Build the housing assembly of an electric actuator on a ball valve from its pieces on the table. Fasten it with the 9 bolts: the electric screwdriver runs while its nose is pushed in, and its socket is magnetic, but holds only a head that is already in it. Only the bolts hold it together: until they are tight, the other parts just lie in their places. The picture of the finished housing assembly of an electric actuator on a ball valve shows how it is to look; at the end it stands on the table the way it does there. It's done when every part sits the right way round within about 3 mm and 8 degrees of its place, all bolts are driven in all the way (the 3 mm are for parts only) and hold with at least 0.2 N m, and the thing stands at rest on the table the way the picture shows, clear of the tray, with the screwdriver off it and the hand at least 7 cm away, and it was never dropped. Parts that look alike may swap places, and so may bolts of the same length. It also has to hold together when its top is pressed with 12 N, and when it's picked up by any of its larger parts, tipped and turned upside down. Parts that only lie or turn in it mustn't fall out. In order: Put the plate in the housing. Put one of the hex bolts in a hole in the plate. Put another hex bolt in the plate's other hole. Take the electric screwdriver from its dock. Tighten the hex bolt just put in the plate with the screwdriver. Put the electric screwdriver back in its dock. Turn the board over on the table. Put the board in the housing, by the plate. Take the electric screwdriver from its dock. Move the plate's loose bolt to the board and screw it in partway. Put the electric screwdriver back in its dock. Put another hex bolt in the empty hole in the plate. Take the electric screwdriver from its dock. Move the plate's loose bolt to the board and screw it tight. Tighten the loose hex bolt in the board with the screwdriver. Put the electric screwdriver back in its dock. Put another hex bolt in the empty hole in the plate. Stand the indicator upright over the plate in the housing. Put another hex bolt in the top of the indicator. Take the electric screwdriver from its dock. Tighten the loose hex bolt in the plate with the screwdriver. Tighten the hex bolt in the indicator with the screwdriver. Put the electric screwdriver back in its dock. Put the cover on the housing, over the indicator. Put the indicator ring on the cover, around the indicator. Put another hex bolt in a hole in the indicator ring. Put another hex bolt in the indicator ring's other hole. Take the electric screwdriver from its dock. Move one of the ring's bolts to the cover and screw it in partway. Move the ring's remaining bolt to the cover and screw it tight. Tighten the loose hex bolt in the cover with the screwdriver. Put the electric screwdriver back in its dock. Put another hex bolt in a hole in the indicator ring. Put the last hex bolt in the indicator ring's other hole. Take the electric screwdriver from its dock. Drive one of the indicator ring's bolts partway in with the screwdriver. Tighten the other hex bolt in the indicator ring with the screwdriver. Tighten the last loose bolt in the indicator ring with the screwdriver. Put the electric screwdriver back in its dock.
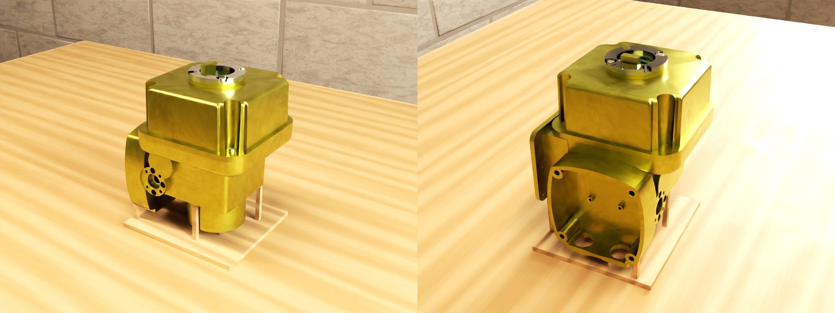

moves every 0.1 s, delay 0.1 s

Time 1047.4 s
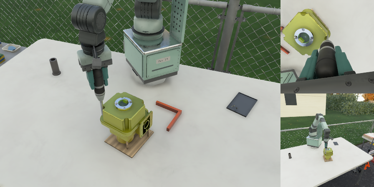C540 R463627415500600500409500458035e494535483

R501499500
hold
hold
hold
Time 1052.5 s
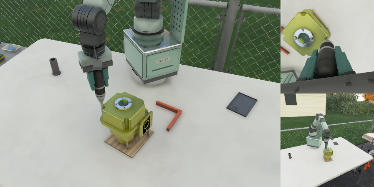C540 R464628415500600500409500458035e494536482

hold
R501499501
hold
R500499501
R499499500
R498500499
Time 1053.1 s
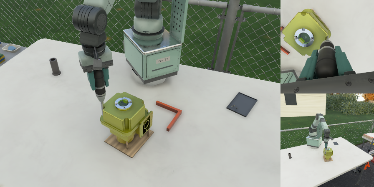C540 R464628415500600500409500458035e494535483

hold
R499500499
R500499499
R500499499
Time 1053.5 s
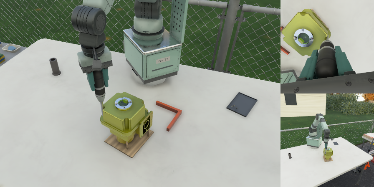C540 R463629415500600500409500458035e494536482

R501500499
hold
R501500500
R501500501
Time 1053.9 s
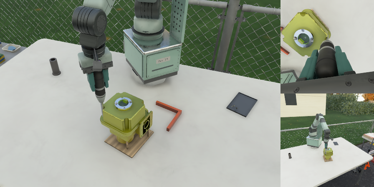C540 R464629414500600501409500458035e494536482

hold
R500500501
R499500500
hold
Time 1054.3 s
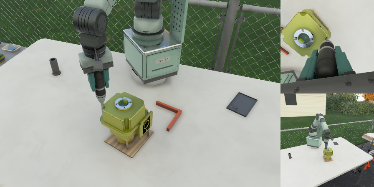C540 R464629415500600500409500458035e494536482

R499500499
hold
R500500500
hold
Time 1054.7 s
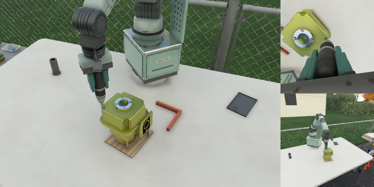C540 R464630415500600500409500458035e494536482

hold
hold
Re505500498
hold
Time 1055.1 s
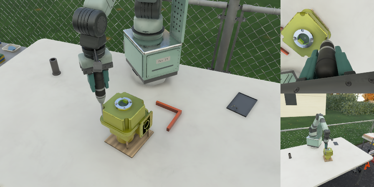C540 R464630415500600500409500458035e494536482

hold
hold
hold
hold
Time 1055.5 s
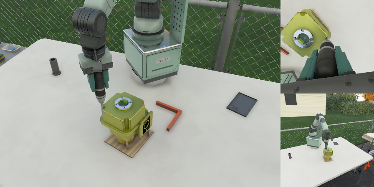C540 R464630415500600500409500458035e495536481

hold
hold
hold
hold
